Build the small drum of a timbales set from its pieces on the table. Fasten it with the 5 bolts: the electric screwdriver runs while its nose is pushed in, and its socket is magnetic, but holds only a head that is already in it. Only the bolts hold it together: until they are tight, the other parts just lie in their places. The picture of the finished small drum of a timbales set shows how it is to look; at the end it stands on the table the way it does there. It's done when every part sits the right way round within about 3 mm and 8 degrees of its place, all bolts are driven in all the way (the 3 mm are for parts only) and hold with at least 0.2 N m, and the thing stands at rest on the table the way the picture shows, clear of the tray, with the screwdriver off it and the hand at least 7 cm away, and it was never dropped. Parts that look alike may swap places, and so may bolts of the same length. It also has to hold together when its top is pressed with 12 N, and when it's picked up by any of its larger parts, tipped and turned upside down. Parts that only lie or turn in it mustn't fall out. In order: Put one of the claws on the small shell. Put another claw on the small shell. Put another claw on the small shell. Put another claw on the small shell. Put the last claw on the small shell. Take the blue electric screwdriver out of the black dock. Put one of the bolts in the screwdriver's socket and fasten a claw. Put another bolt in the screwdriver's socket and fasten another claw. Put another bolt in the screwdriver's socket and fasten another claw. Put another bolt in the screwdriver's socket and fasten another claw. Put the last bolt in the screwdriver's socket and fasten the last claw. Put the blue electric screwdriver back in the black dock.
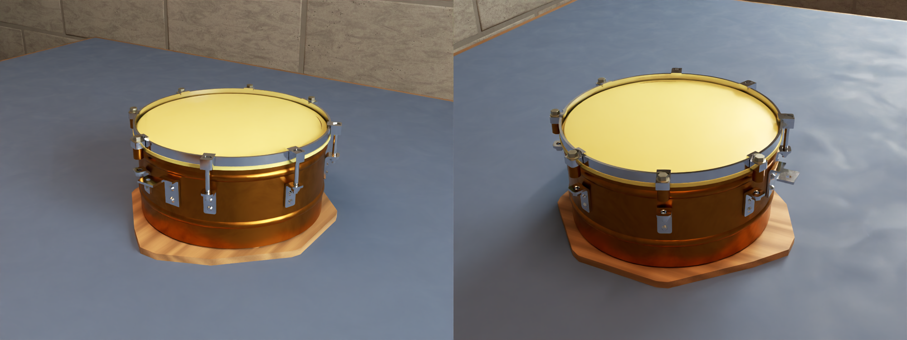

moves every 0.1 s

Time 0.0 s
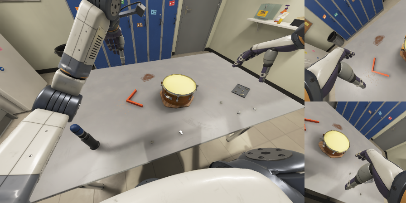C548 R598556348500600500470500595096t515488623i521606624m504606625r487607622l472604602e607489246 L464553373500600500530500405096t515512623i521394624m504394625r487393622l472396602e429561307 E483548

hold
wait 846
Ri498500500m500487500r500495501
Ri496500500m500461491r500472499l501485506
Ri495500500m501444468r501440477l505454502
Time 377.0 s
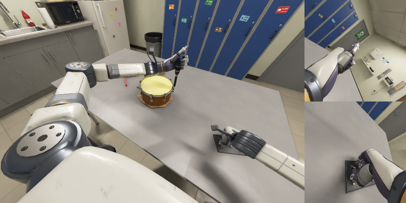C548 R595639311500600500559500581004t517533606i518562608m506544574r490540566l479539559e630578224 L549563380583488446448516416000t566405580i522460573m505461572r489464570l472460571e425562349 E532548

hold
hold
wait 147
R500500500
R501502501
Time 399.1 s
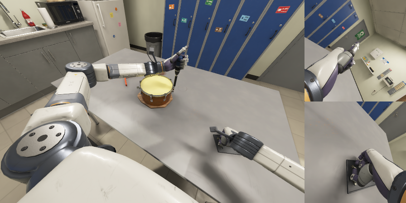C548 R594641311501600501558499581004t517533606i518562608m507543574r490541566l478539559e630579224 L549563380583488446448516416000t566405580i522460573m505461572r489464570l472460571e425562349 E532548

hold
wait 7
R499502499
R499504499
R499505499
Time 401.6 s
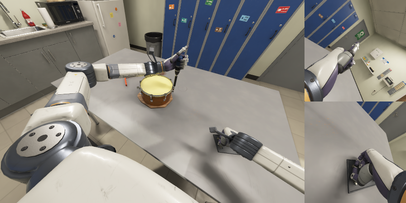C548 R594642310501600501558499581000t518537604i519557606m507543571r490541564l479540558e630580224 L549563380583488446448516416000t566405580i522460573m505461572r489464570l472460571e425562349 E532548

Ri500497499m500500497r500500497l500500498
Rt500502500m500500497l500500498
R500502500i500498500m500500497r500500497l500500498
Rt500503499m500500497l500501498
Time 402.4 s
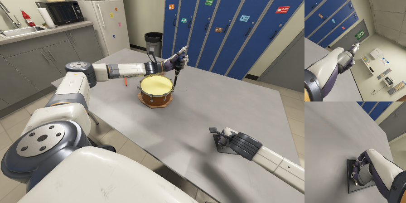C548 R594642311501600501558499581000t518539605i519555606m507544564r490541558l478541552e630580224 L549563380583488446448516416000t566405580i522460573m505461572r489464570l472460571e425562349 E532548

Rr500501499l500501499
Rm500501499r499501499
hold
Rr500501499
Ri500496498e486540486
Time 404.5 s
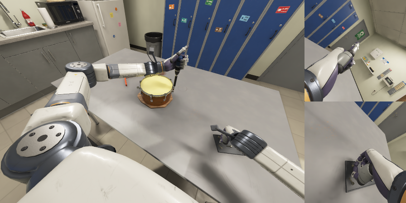C548 R594638310501600501558499581000t517541605i519554607m507545563r490543556l478542551e627588221 L549563380583488446448516416000t566405580i522460573m505461572r489464570l472460571e425562349 E532548

hold
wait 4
Ri503487490
hold
hold
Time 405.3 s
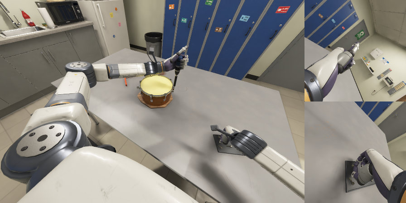C548 R594638310501600501558499581000t518541605i519554607m507545563r490543556l478542551e627588221 L549563380583488446448516416000t566405580i522460573m505461572r489464570l472460571e425562349 E532548

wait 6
Ri503486490
Rt503513493
hold
hold
hold
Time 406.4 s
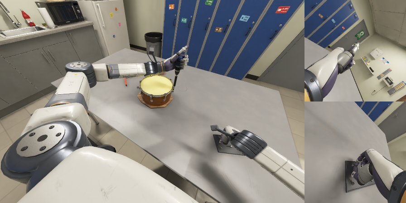C548 R594638310501600501558499581000t518541605i519554607m507545563r490543556l478542551e627588221 L549563380583488446448516416000t566405580i522460573m505461572r489464570l472460571e425562349 E532548

hold
hold
hold
hold
hold
hold
hold
hold
hold
hold
hold
Ri503486489
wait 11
Rt503512493
hold
hold
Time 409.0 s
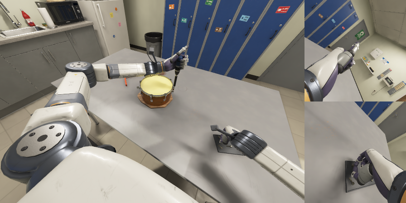C548 R594638310501600501558499581000t518541605i519554607m507545563r490543556l478542551e627588221 L549563380583488446448516416000t566405580i522460573m505461572r489464570l472460571e425562349 E532548

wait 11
Rt503512494
hold
hold
Ri503486488
R500497500 L500496499
R499491501 L500489498
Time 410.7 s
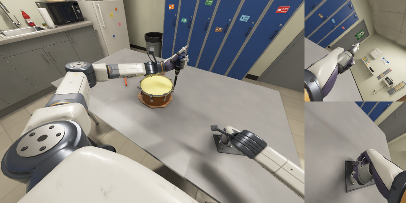C548 R594637310501600500558499581000t518541605i519554607m507545563r490543556l478542551e627588221 L549562380583488446448516416000t566405580i522460573m505461572r489464570l472460571e425562349 E532548

R498487502501500501500 L499485497500497500500
R497489503502499503500 L498487495500494501500
R497492503503499504500 L498491494499492502500
R497493503503499504500 L499491494499492501500
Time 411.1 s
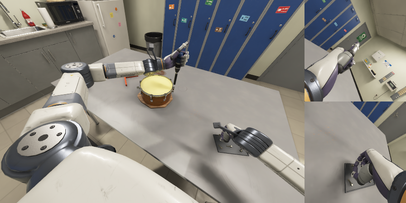C548 R593633312497600503557499582000t518541605i519554607m507545563r490543556l478542551e627587221 L549557378587489452454514412000t566405580i522460573m505461572r489464570l472460571e421563347 E532548

R498493503503499504500 L500492493499492501500
R498493504503499504500 L501491492499492501500
R497494503503499504500 L500491491499493502500
R497495503503498504500 L500491489498495504500e507548488
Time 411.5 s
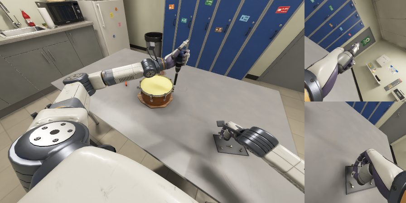C548 R591630313491599507556499583000t518541605i519554607m507545563r490543556l478542551e628586219 L549554376592490462464512408000t566405580i522460573m505461572r489464570l472460571e420575344 E532548

R497496504503498504500 L497490490496496505500e512549486
R497496504503499504500 L496490492495496505500
R497496504503499504500 L496489493494496505500
R497497503503499504500 L498489492495496505500m500499495
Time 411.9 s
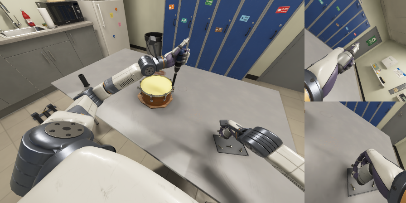C548 R590629315486598511554498584000t518541605i519554607m507545563r490543556l478542551e628586218 L548551372595494468468502405000t566405580i522460573m505461572r489464570l472460571e424590340 E532548

R498497503502499505500 L499489491495496506500
R498496504503499505500 L499489490494497506500
R494494508505498508500 L500483486490505510500e503480512
R489492512507496512500 L500478481486515514500
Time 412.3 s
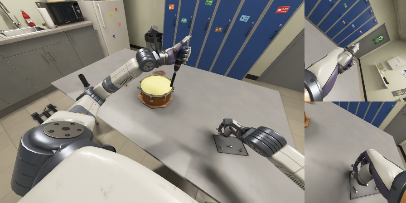C548 R588627318477596516553499585000t518541605i519554607m507545563r490543556l478542551e628586217 L548546367595500470470489405000t566405580i522460573m505461572r489464570l472460571e426588342 E532548

R488490514509496514500 L499477481487524512500e514477515
R489490514509496514500 L500480482490530507500i500500496
R489491515508496514500 L501483484493533500500e534504509
R489490516508496514500e500501501 L501484486496533495500
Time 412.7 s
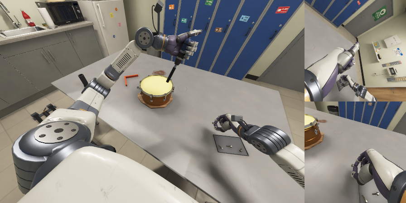C548 R582622325456586525547499588000t518541605i519554607m507545563r490543556l478542551e628588216 L547538358576502434438470427000t566405580i522460573m505461572r489464570l472460571e435583347 E532548

R488489515508496514500 L502487487498533491500m500499495r500499495
R489489514507497514500 L503487487500531487500
R489492513506497513500 L503490488501529483500
R489492513507497513500 L503490489502527481500
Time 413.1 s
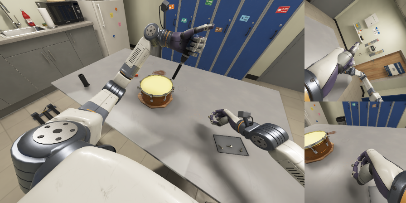C548 R576617331439573530543499590000t518541605i519554607m507545563r490543556l478542551e627589217 L546532351538491408408484464000t566405580i522460573m505461572r489464569l472460571e454587348 E532548

R489493514507496513500 L503491490502524481500
R490493513506496513500 L503492490502519483500m500499495
R490493513505497512500 L502494492502514486500
R490493513505498511500 L501496495502509490500
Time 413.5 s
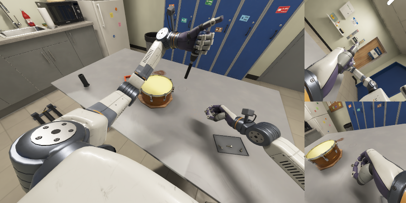C548 R571614337425557532538498592000t518541605i519554607m507545563r490543556l478542551e625591221 L546529347507488401401510492000t566405580i522460573m505461571r489464569l472460571e471587346 E532548

R489494513505497511500 L500497498501505494500
R488493513505497512500 L500497498501503496500
R488493513504497512500 L500498498
R488493513504497513500
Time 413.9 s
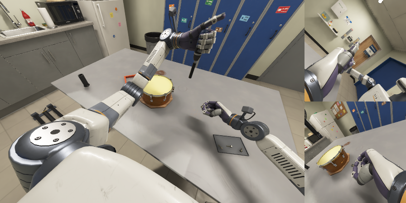C548 R566610343415541532535498594000t518541605i519554607m507545563r490543556l478542551e622595225 L546528346501489401401517497000t566405580i522460573m505461571r489464569l472460571e474586346 E532548

R487493515505497513500i503485488 L500499499
R486494516505497514500
R486494516505496514500
R486493516505496515500i503485487
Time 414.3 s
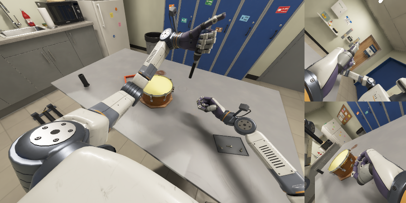C548 R560607349407521530530498595000t518541605i519554607m507545563r490543556l478542551e614605231 L546528346501489401401516497000t566405580i522460573m505461571r489464569l472460571e474586346 E532548

R484493517504497516500t502511494
R483493519504497516500
R482492519505496516500
R481492518504496516500
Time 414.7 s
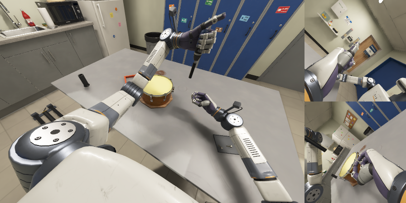C548 R553602357403496525525498597000t518541605i519554607m507545563r490543556l478542551e599616240 L546528346501489401401516497000t566405580i522460573m505461571r489464569l472460571e474586346 E532548

R483494513502498511500
R485495509501499506500
R490497505t502511495e495500506
R492499502
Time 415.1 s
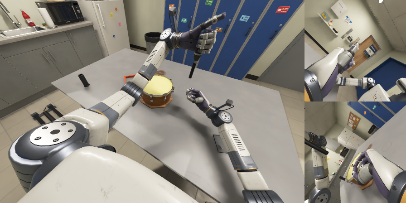C548 R547600362404485522522499597000t518541605i519554607m507545563r490543556l478542551e591618246 L546528346501489401401516497000t566405580i522460573m505461571r489464569l472460571e474586346 E532548

R496500501
R497500501
hold
hold
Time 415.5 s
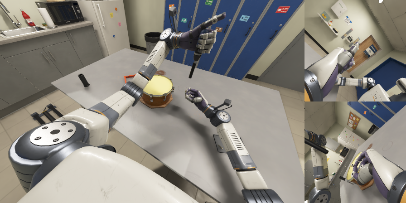C548 R545600362404485522523499597000t518541605i519554607m507545563r490543556l478542551e591618246 L546528346501489401401516497000t566405580i522460573m505461571r489464569l472460571e474586346 E532548

hold
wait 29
Ri504485486
hold
hold
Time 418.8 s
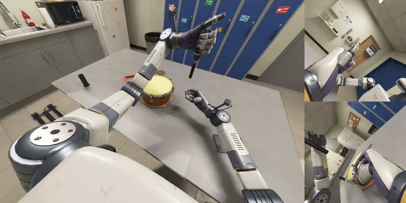C548 R545600362404485522523499597000t518541605i519554607m507545563r490543556l478542551e591618246 L546528346501489401401516497000t566405580i522460573m505461571r489464569l472460571e474586346 E532548

Rt502511496
hold
hold
Rt502510496i504486487
Ri504485487
Rt502511495i504485486
hold
hold
hold
hold
hold
hold
Rt502511496
hold
hold
hold
hold
hold
hold
hold
hold
hold
hold
hold
hold
hold
Rt501510496
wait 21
Ri504484485
hold
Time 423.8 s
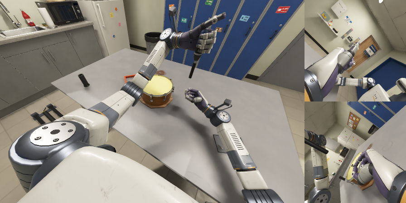C548 R545600362404485522523499597000t518541605i519554607m507545563r490543556l478542551e591618246 L546528346501489401401516497000t566405580i522460573m505461571r489464569l472460571e474586346 E532548

hold
L500501500
L500513500500499499500
L500528502498497498500
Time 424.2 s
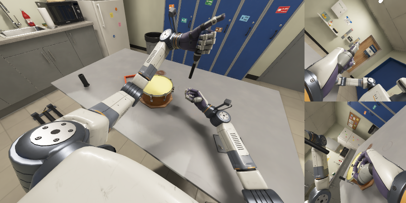C548 R545600362404485522523499597000t518541605i519554607m507545563r490543556l478542551e591618246 L546530346501489401401517497000t566405580i522460573m505461571r489464569l472460571e474588345 E532548

L499536504498495498500
L499534506498496498500
L499526504499498499500i500500496
L500519501500499500500
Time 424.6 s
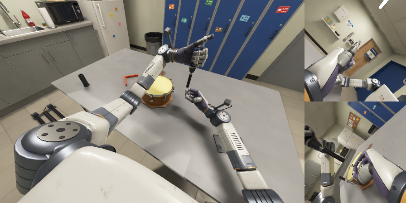C548 R545600362404485522523499597000t518541605i519554607m507545563r490543556l478542551e591618246 L546544348506485401402519491000t566405580i522460573m505461571r489464569l472460571e471597341 E532548

L500511499
L500506499m500499494
L501504499
L501503499
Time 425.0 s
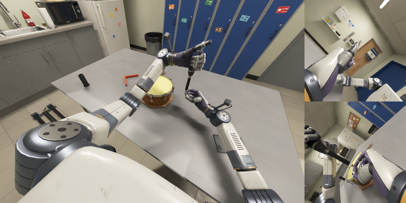C548 R545600362404485522523499597000t518541605i519554607m507545563r490543556l478542551e591618246 L546547348507485401402519490000t566405580i522460572m505462571r489464569l472460571e470599340 E532548

Ll500500498
hold
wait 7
R500499500
hold
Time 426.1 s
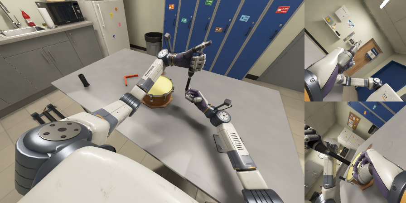C548 R545600362404485522523499597000t518541605i519554607m507545563r490543556l478542551e591618246 L546548348507485401402519490000t566405580i522460572m505462571r489464569l472461571e470599340 E532548

hold
Rt501510497
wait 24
Ri504484484
hold
hold
hold
hold
hold
hold
hold
hold
hold
hold
hold
hold
hold
hold
Rt500509497
hold
L500500500
L500501500
